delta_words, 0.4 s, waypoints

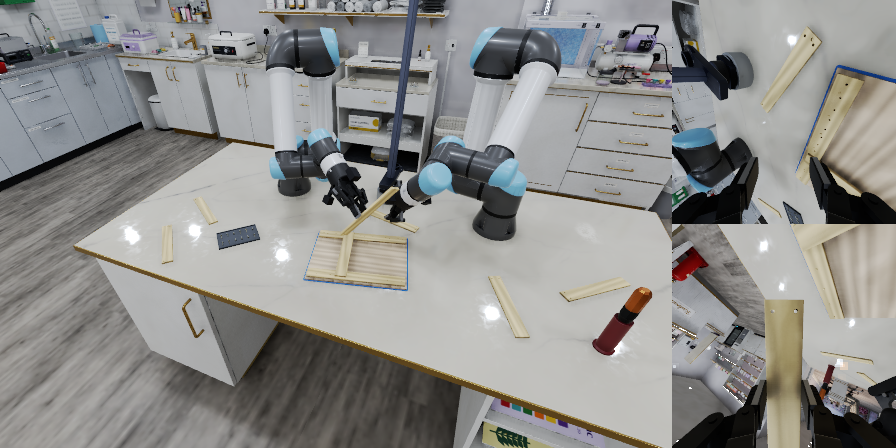R 54 573 824, 42 46 -78, 65 45 62, 36. L 158 651 951, -32 73 60, 2 64 -77, 54. Camera 805, -2 60 80, 100 3 0

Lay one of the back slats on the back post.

R right 2 down 54 away 24 tipaway 29 cw 17 tipright 4 close 4 L right 10 down 32 away 83 tipnear 28 cw 23
